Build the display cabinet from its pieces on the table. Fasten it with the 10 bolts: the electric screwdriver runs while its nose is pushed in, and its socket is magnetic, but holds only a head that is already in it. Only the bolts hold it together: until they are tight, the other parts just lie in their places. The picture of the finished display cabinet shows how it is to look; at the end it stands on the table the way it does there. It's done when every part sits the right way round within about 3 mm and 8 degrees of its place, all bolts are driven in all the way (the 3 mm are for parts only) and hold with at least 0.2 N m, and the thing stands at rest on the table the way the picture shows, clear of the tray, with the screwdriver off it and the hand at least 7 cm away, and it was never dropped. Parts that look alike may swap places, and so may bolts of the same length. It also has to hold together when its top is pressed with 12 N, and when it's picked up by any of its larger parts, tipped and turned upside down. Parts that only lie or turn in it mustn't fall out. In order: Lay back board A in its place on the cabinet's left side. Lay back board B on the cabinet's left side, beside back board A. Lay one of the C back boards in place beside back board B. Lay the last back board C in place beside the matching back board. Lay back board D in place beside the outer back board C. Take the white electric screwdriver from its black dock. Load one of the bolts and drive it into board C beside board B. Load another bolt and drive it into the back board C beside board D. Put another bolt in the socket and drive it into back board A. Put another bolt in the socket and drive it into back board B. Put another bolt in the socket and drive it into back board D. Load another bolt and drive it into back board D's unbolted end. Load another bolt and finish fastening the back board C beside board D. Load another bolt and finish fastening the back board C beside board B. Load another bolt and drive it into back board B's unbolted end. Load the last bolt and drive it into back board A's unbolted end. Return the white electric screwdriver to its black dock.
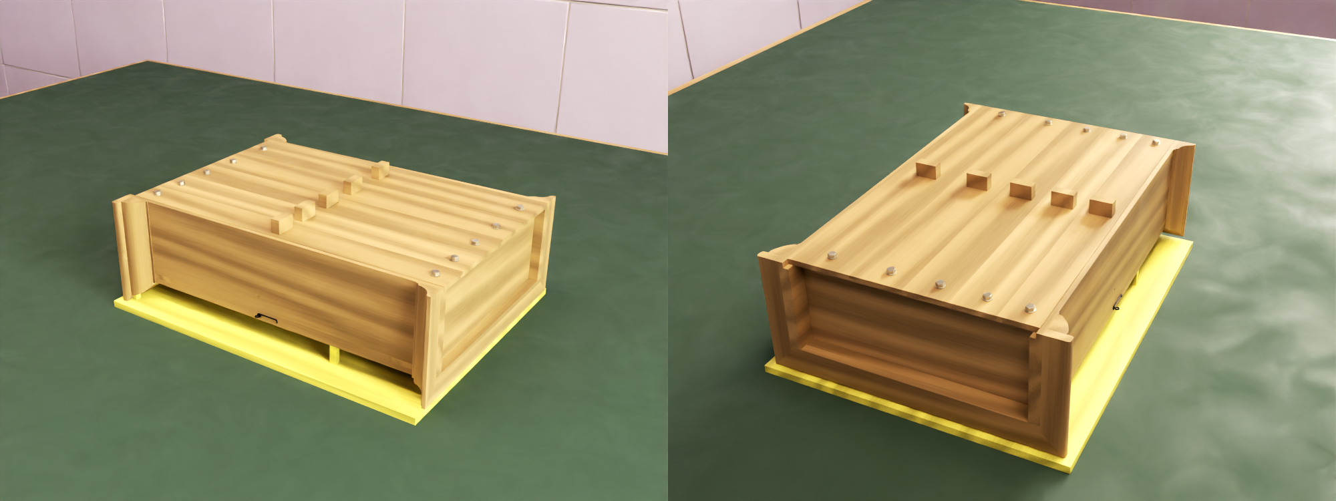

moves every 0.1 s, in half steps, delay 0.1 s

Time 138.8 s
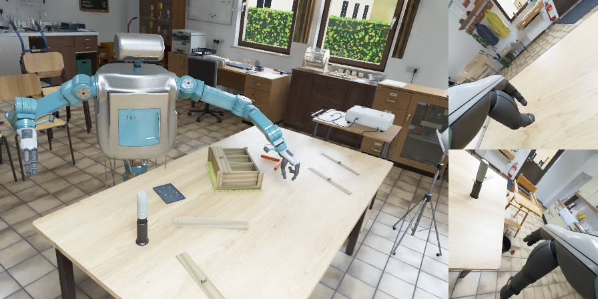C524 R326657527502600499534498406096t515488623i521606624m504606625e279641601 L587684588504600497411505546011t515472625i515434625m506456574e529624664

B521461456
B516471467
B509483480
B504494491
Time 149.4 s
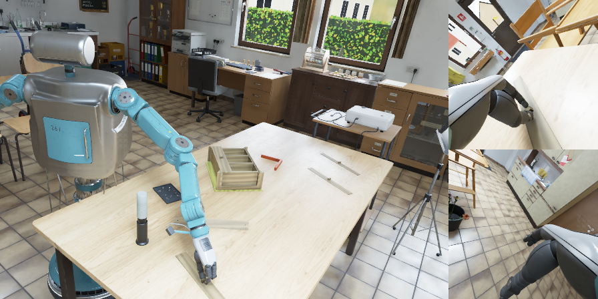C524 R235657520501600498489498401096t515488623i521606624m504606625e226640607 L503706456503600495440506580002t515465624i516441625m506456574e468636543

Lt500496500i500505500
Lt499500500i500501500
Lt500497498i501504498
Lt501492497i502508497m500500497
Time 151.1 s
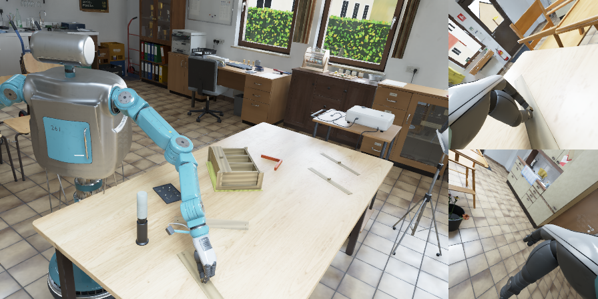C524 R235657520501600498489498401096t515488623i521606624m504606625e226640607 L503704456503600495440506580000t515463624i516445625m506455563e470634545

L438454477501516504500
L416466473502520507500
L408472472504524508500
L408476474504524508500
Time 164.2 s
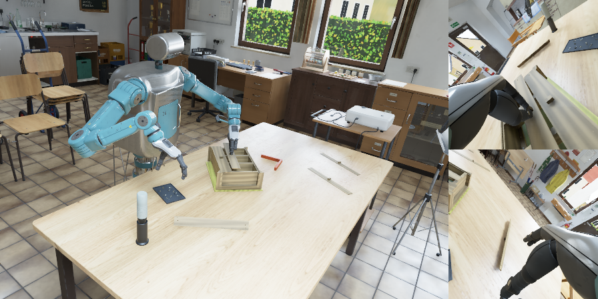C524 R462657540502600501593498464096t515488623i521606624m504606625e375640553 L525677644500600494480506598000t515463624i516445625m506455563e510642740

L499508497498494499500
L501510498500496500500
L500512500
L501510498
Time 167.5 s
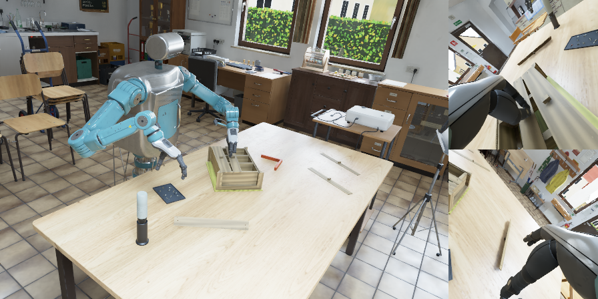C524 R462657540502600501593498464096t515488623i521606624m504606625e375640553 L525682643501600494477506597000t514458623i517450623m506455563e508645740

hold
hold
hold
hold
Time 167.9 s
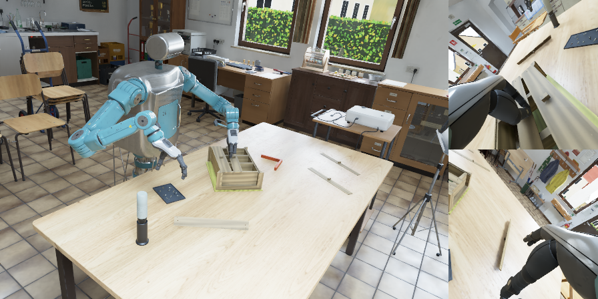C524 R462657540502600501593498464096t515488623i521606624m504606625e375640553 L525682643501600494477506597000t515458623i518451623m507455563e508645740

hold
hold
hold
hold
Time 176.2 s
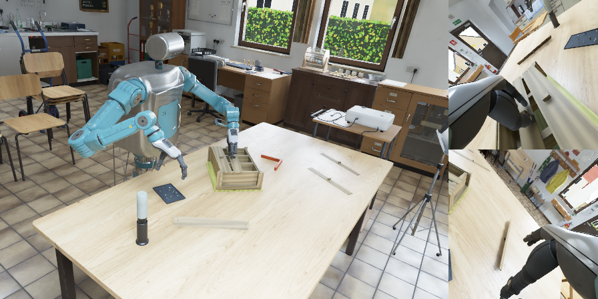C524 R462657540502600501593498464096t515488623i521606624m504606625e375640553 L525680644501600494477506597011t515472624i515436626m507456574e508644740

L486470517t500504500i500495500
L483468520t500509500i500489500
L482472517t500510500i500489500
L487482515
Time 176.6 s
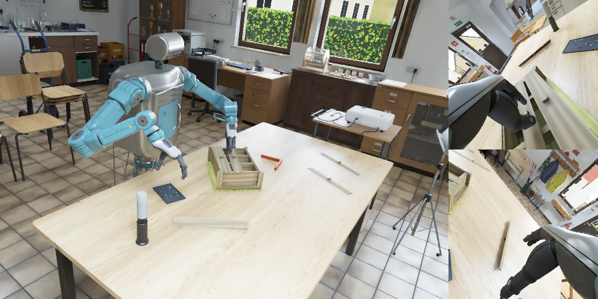C524 R462657540502600501593498464096t515488623i521606624m504606625e375640553 L521674648501600494477506597023t515479625i515427626m507456574e509642744

L491490508
L497496503
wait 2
L500500500
hold
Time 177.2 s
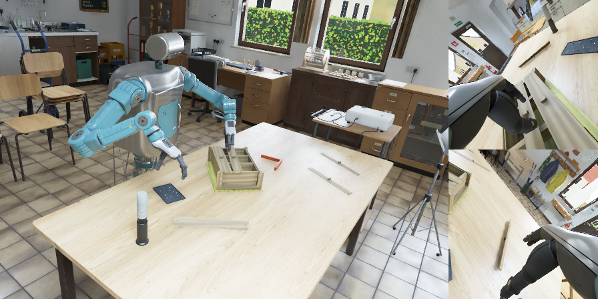C524 R462657540502600501593498464096t515488623i521606624m504606625e375640553 L520673649501600494477506597027t515482624i515424626m507456574e509641745

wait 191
L502490501
L504476501501502498500
L511474504502510492500
L520484504503518484500
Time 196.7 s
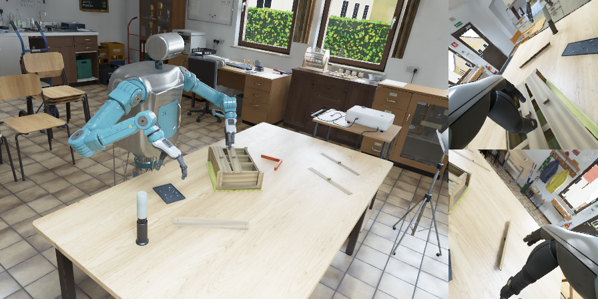C524 R462657540502600501593498464096t515488623i521606624m504606625e375640553 L521669649503600494480506598027t515482624i515424626m507456574e510639745

L516502501503514484500
L506518500502506492500
L501520498
L500510500
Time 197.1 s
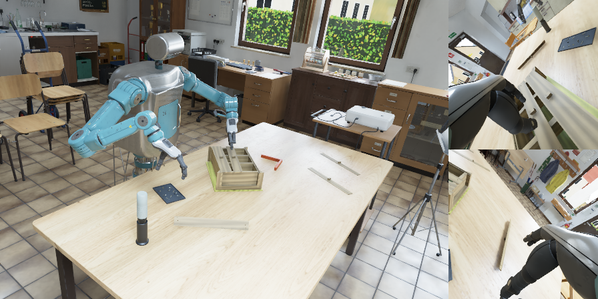C524 R462657540502600501593498464096t515488623i521606624m504606625e375640553 L524671649510599496487505599027t515482624i515424626m507456574e510639745

hold
hold
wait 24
L503502499t500497500i500503500
L516510484t500494500i500508500
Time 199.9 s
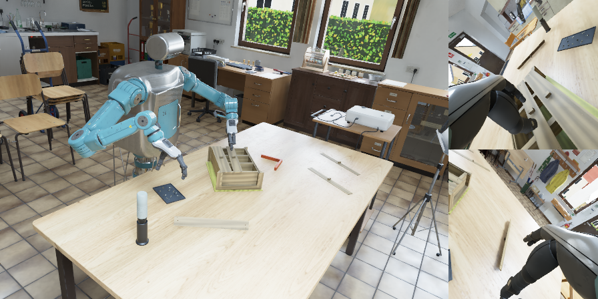C524 R462657540502600501593498464096t515488623i521606624m504606625e375640553 L524671649510599496487505599026t515482624i515425626m507456574e510639745

L528522467i500505500
L522528471499502497500t500495500i500506500
L511528487t500496500i500505500
L505524497t500496500
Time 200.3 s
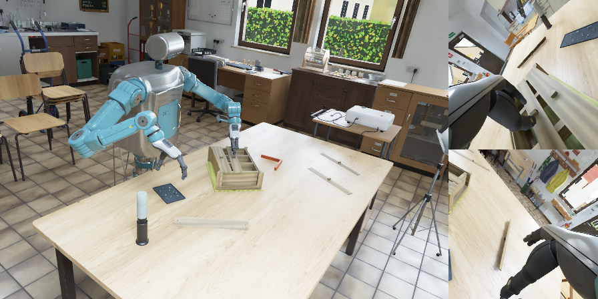C524 R462657540502600501593498464096t515488623i521606624m504606625e375640553 L528677644510599495488506599016t515475624i515432626m507456574e510641740

L503522499t500499500
L500518500t500495499i500506499m500500499
L500514500t500498500i499500500m499500500
L500510500i500499500m500500501
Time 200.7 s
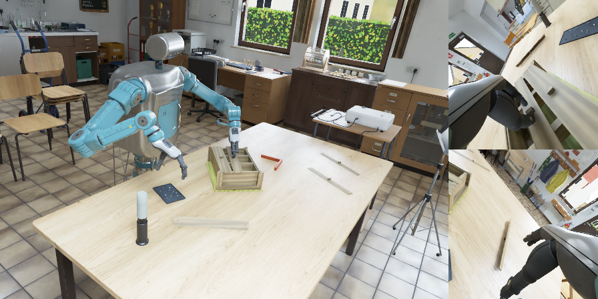C524 R462657540502600501593498464096t515488623i521606624m504606625e375640553 L529681644511599495488506599010t516471624i515437625m506456573e509643740

L500508500m500500501
L502506501i500499500
L502504501
Lt499500500
hold
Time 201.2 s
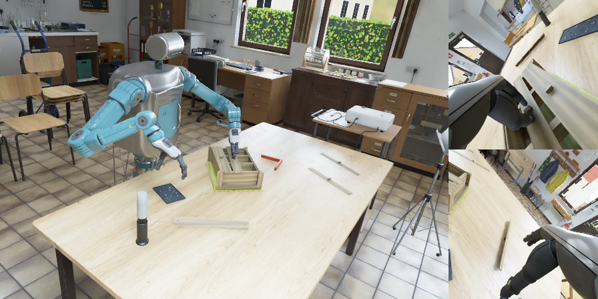C524 R461657540502600501593498464096t515488623i521606624m504606625e375640553 L529682644511599495488506599011t516471624i515435625m506456574e509643740

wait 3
Lt499499500i500501500
Lt499495500i500505500
hold
Lt499495500i500505500
Lt500495500i501505500
Lt500497499i500503499
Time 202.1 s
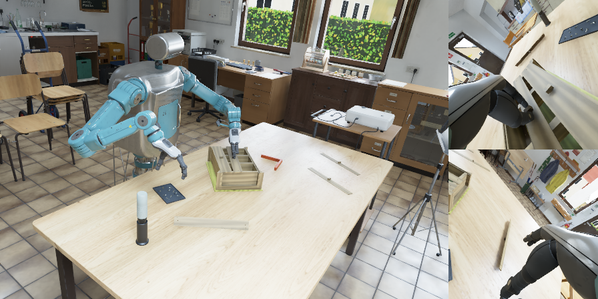C524 R461657540502600501593498464096t515488623i521606624m504606625e375640553 L529682644511599495488506599004t515467625i516441626m506456574e509643740

Lt500493498i501507498m500500498
Lt500491497i501508497m500500497
Lm500500497
Li501506498m500500497
Lm500500497
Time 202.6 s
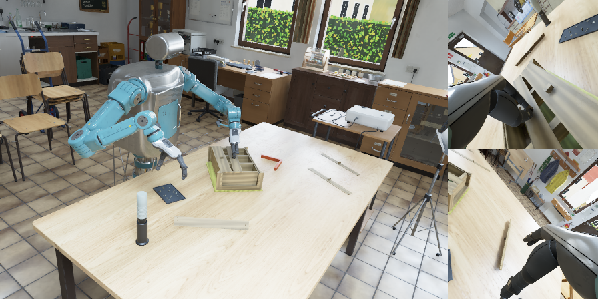C524 R462657540502600501593498464096t515488623i521606624m504606625e375640553 L529682644511599495488506599000t515463623i516444625m506456570e509644740

Lt501495499m500500497
Lm500500497
Lm500500497
Lm500500497
Lt501493498i501508498m500500497
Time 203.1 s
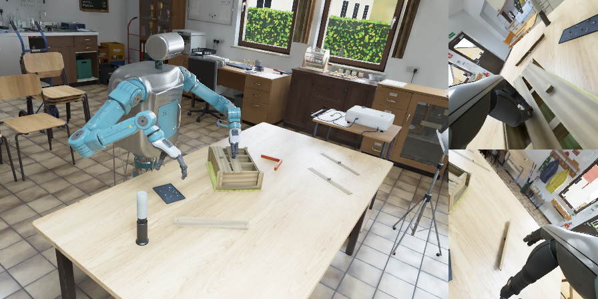C524 R462657540502600501593498464096t515488623i521606624m504606625e375640553 L529682644511599495488506599000t515463624i516444625m507456566e509644740

L500498500t501492497i501509497m500500497
L500496500
L500492500m500499498
L500490500t501491497
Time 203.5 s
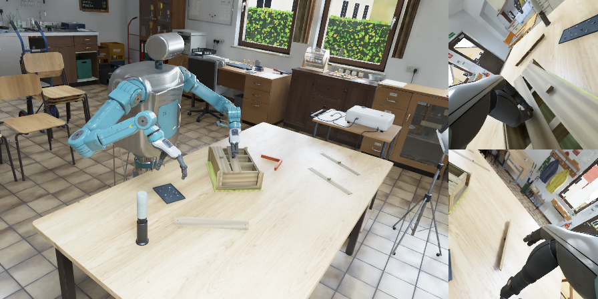C524 R462657540502600501593498464096t515488623i521606624m504606625e375640553 L529681644511599495488506599000t515463623i516445625m507456563e509643740

L500490500
L502490501
L502488501
L500490500
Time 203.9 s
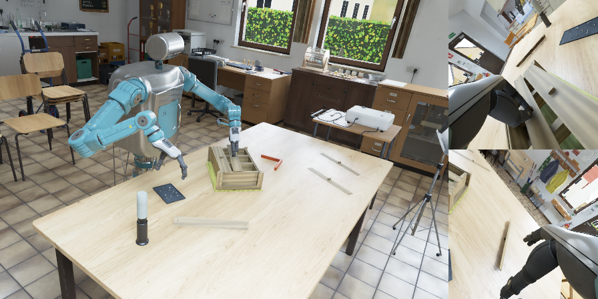C524 R462657540502600501593498464096t515488623i521606624m504606625e375640553 L529679644511599495488506599000t515463623i516445625m507455563e509642740

hold
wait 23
Lt502491498
hold
hold
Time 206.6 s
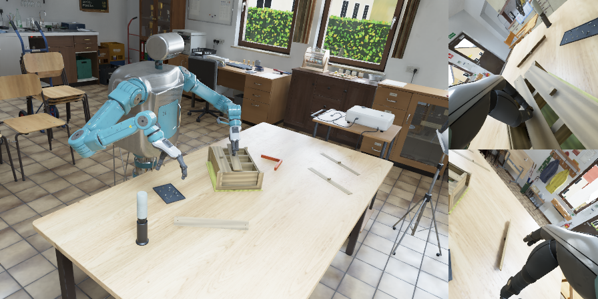C524 R462657540502600501593498464096t515488623i521606624m504606625e375640553 L529678644511599495488506599000t515463624i516445625m507455563e510642740

Lt501491497
hold
hold
hold
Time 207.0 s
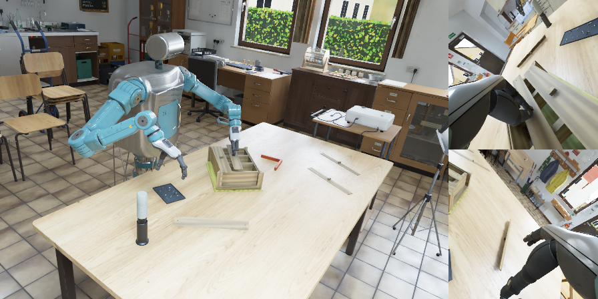C524 R462657540502600501593498464096t515488623i521606624m504606625e375640553 L529678644511599495488506599000t516463624i516445625m507455563e510642740

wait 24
L497502501501498503500
L494502500500496506500
L490502499499494510500
L488502498500492513500
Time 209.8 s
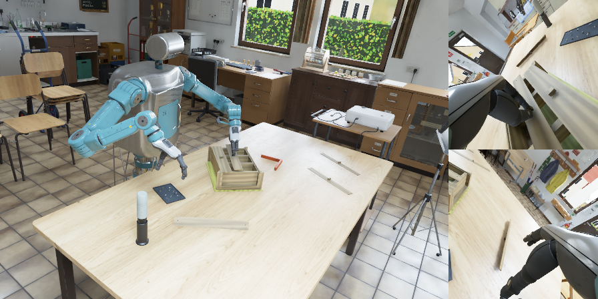C524 R462657540502600501593498464096t515488623i521606624m504606625e375640553 L528679644508600495486506599000t516463624i516445625m507455563e509643740

L488500498501492511500
L492500499499496508500
L496500499499498504500
hold
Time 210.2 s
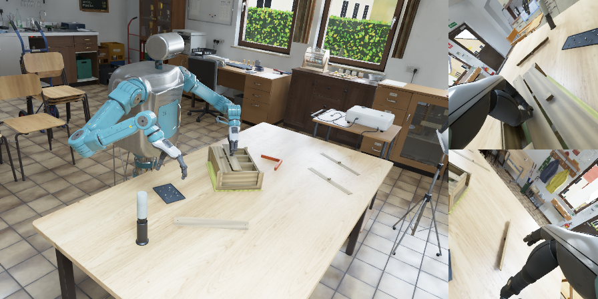C524 R462657540502600501593498464096t515488623i521606624m504606625e375640553 L525679644501600495481505598000t516463624i516445625m507455563e509643740

hold
hold
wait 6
Lt500491497
hold
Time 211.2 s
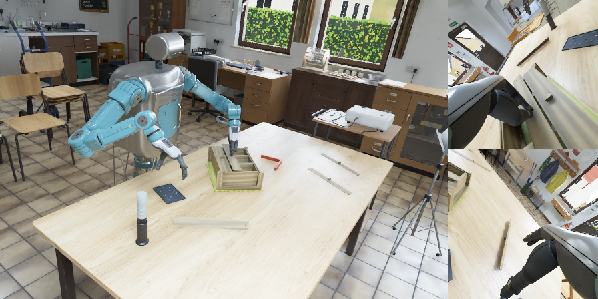C524 R462657540502600501593498464096t515488623i521606624m504606625e375640553 L525679644501600495481505598000t516463624i516445625m507455563e509643739

hold
Lt501491497
hold
hold
hold
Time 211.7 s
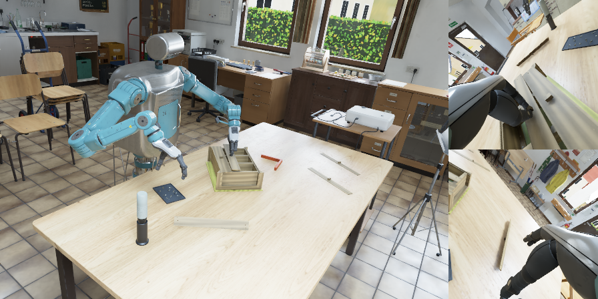C524 R462657540502600501593498464096t515488623i521606624m504606625e375640553 L525679644501600495481505598000t515463624i516445625m507455563e509643739

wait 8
Lt502491497
hold
hold
hold
Lt501491497
hold
hold
hold
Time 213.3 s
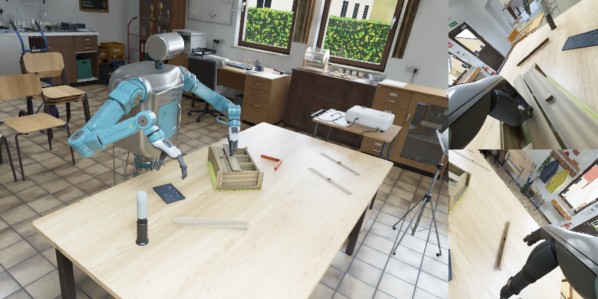C524 R462657540502600501593498464096t515488623i521606624m504606625e375640553 L525679644501600495481505598000t515463624i516445625m507455563e509643740

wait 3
L500502500499498502500
L500506500499496502500
L500508500
L499508502
L499508502
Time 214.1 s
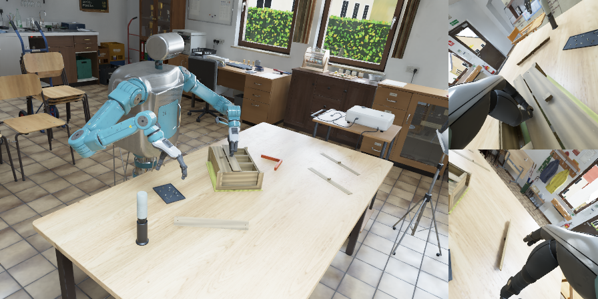C524 R462657540502600501593498464096t515488623i521606624m504606625e375640553 L525680644500600495479505598000t515463624i516445625m507455563e508644740

L500508500
L500508500
L500508500
L500508500
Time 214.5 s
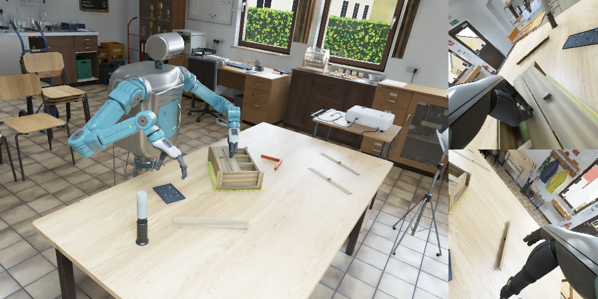C524 R462657540502600501593498464096t515488623i521606624m504606625e375640553 L525682644500600495479505598000t515463624i516445625m507455563e508645740

L500500500
hold
hold
hold
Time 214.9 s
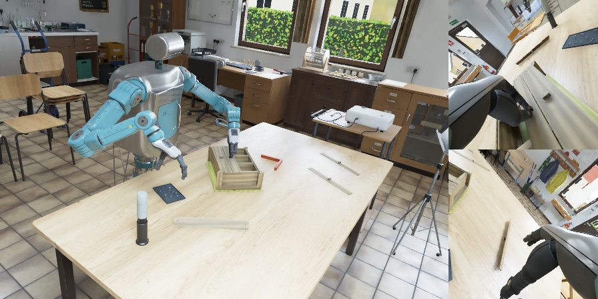C524 R462657540502600501593498464096t515488623i521606624m504606625e375640553 L525682644500600495479505598000t515463624i516445625m507455563e508645740

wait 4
L498500499
L498502499
L497502501
L496502499
L496504499
hold
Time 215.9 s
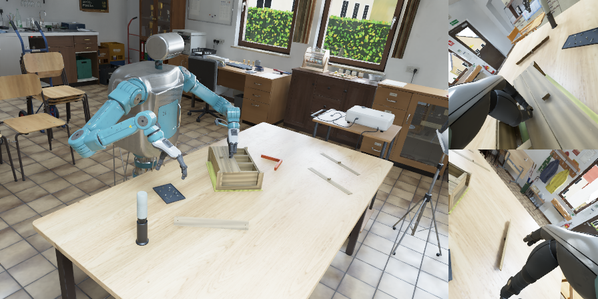C524 R462657540502600501593498464096t515488623i521606624m504606625e375640553 L525682644500600495479505598000t515463624i516445625m507455563e508645740

L497504501
Li501506498
hold
L502504501t500495499i501506498
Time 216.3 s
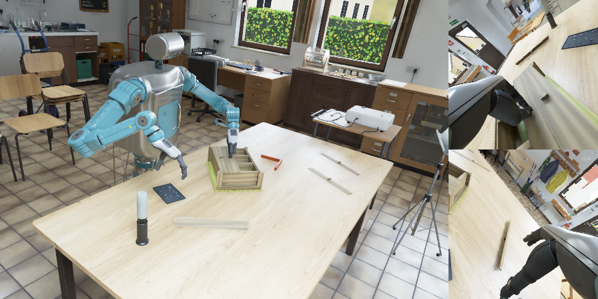C524 R462657540502600501593498464096t515488623i521606624m504606625e375640553 L524682644500600495479505598000t516459623i517447624m507455563e508645740

hold
Li501507497
Li501508497
hold
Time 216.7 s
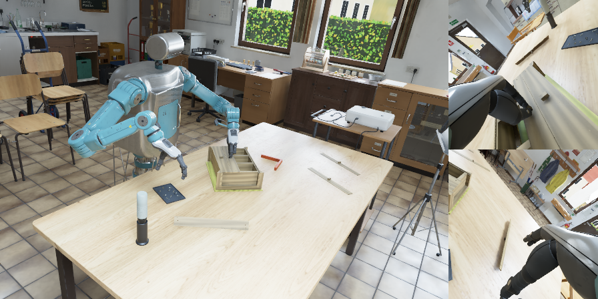C524 R462657540502600501593498464096t515488623i521606624m504606625e375640553 L525682644500600495479505598000t515459623i517447624m507455563e508645740

hold
Lt501494498
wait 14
L500500500
L498500499
hold
L496500499
L496500499
L496500499
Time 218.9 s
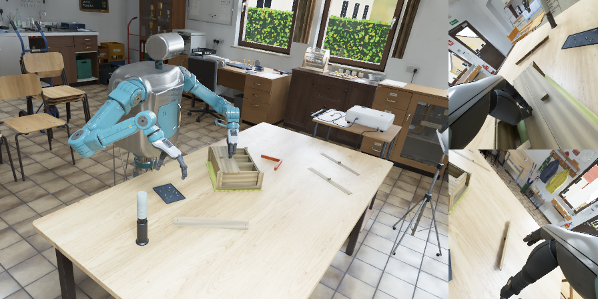C524 R462657540502600501593498464096t515488623i521606624m504606625e375640553 L524682643500600495479505598000t516459623i517447624m507455563e508645740

L499500497
L499500497
hold
L502502501
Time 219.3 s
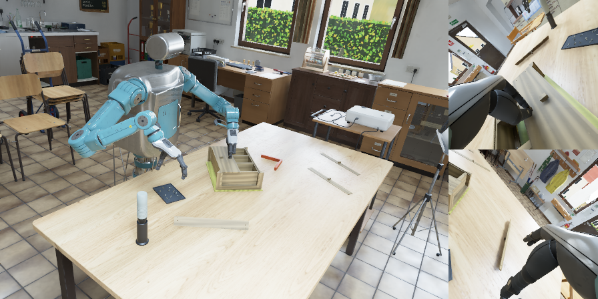C524 R462657540502600501593498464096t515488623i521606624m504606625e375640553 L524682643500600495479505598000t515460623i517448624m507455563e508645739

L503502503
L505502504
Li501507498
L502502501
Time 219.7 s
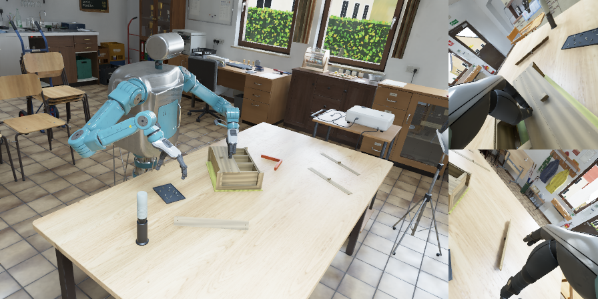C524 R461657540502600501593498464096t515488623i521606624m504606625e375640553 L524682643500600495479505598000t516460623i517448624m507455563e508645740

hold
Lt500493498i501508497
hold
hold
L500500500t500492497
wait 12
Lt500495498i501505498
Lt500499500i500501500
Lt500501500i500499500
Lt500501500i500499500
Lt500502500i500498500
Lt500502500i500498500
Lt500507500i499492500m500501503
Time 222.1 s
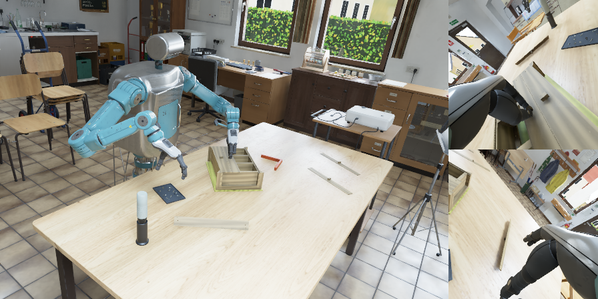C524 R462657540502600501593498464096t515488623i521606624m504606625e375640553 L524682643500600495479505598000t516462624i516445625m507455563e508645739

Lt500508500i499492500m500501507
Lt500508500i499493500m500500506
Lt499506501m500500504
Lt499505501m499499503
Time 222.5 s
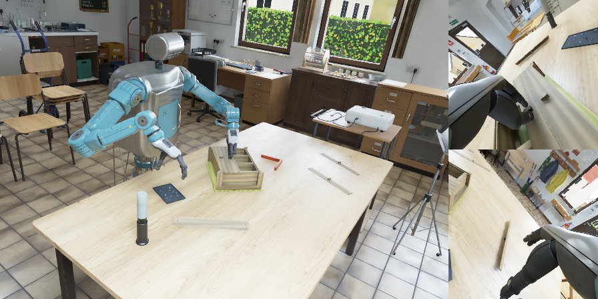C524 R462657540502600501593498464096t515488623i521606624m504606625e375640553 L524682643500600495479505598008t516469623i516437625m507456569e508645739

Li500499500m500500502
Lt500504501m500500502
Lm500500502
hold
Lm500500502
Lt500502500
Lm500501501
Lt500501500m500501501
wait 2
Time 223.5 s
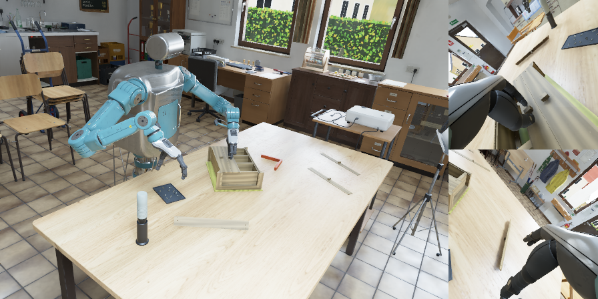C524 R462657540502600501593498464096t515488623i521606624m504606625e375640553 L524682643500600495479505598011t515472625i516436625m506457574e508645739

hold
hold
Lt500500501
hold
hold
hold
hold
hold
hold
hold
Lt500500499
hold
hold
hold
hold
hold
hold
hold
hold
hold
hold
Lt500499501
hold
hold
hold
hold
hold
Lt500499499
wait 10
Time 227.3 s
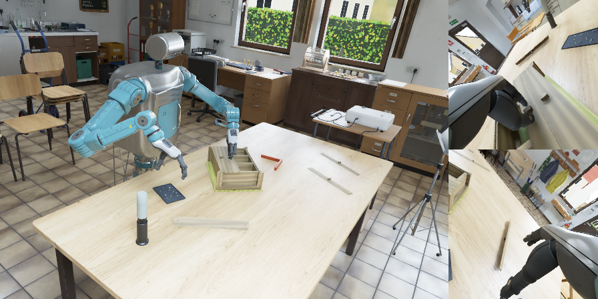C524 R462657540502600501593498464096t515488623i521606624m504606625e375640553 L524682643500600495479505598010t515471624i516436625m506457574e508645739

Ri499500500m500493500
Ri497500500m500467494
Ri495500500m501445473
Ri495500500m502450457
Rm502473461
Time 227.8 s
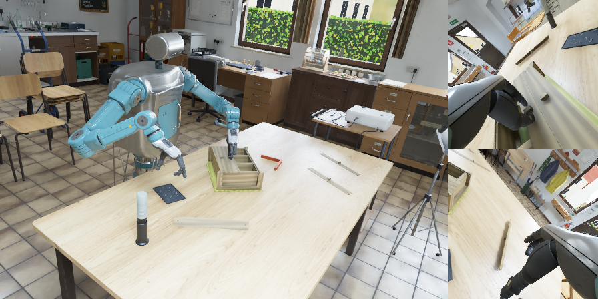C524 R462657540502600501593498464076t515488623i516605624m505552600e375640553 L524682643500600495479505598010t515471624i516436625m506457574e508645739

hold
Rm500498492
Rm500499494
hold
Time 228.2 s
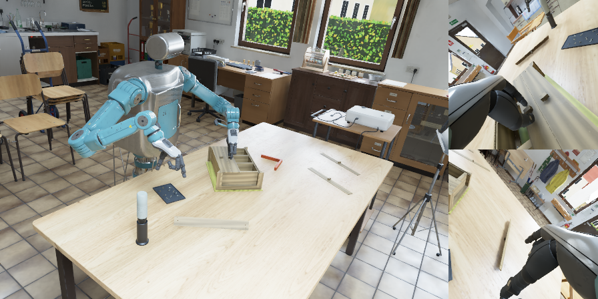C524 R462657540502600501593498464072t515488623i515605624m506544577e375640553 L524682643500600495479505598010t515471624i516436625m506457574e508645739

hold
Lt500500501
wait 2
R504504499501504498500t500504501i500491502 L501496503
R517512499500512494500t500509502i500485502 L501472509500498500500
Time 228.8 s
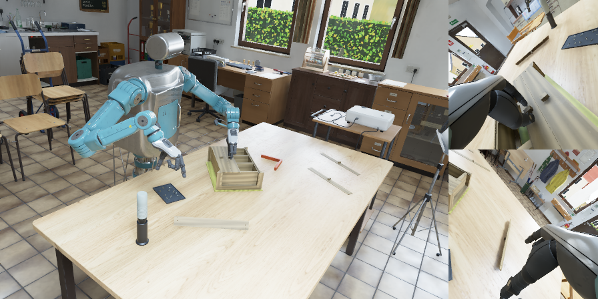C524 R462657540502600501593498464072t515488623i515605624m506543574e375641553 L524682643500600495479505598010t515471625i516436625m506457574e508645740

R530524499502524488500t500511501i500484501 L503450522500492500500t500500499
R540536499502534482500t500513500i500488500 L505446548500482500500
R546542500499540479500t500510500i500489500 L509452575502472501500
R549544504497542478500t500511500i500488500 L513466588502464501500
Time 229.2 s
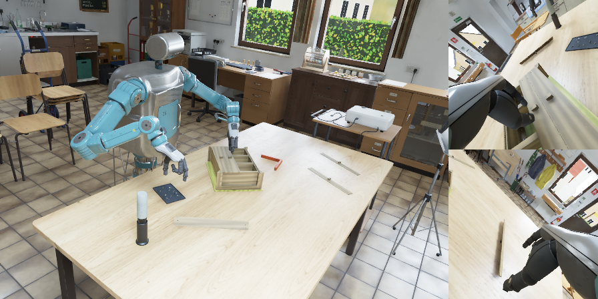C524 R469663540512599500583490446048t515502625i515586625m506543574e378647556 L525672651500600496470504595010t515471624i516436625m506457574e508641748

R551544504495542475500t500512500i500489500 L518474592502462501500
R551544504493542477500t500511500i500488500 L517480594504462501500
R551544506490542478500t500510500i500487500 L517480594503462503500
R551544504490544478500t500509500i500494500 L517480594501464503500
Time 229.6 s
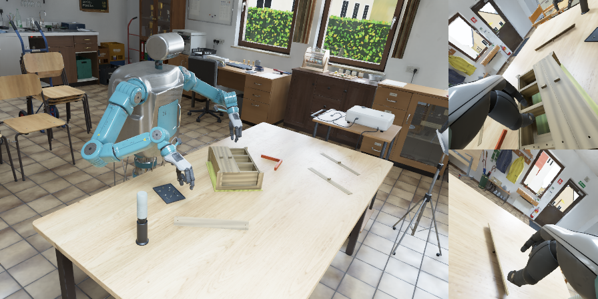C524 R481673540527596490560475424028t515515625i515572626m506543574e387661566 L529667671501600498444503583010t515471624i516436625m506457574e503636764

R552546502488544479500t500510500i500495500 L518480592502464501500
R550548502485542480500t500510500 L518480592502462501500
R549550504485542482500t500504499i501491498 L520478593501462503500
R547548503484544484500t501514496i502483495m500500497 L519478595501462503500
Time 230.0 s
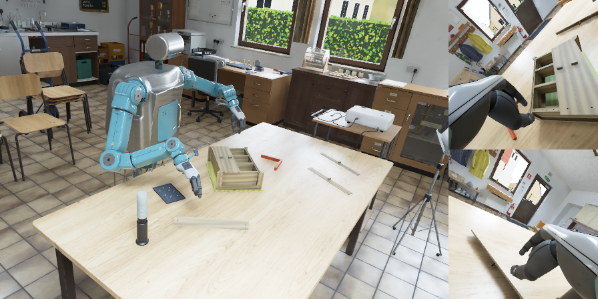C524 R492683540535589472528461412013t515526625i515565626m506543574e401672581 L533662692501600498423502564010t515471624i516436625m506457574e495626779

R543546504483538486500t500502500i500501500m500500501 L516480592503464503500
R528546503486526491500m500500501 L514482580502468501500
R515544501493514496500 L510486564502474501500
R506534500e509500505 L506492546502482501500
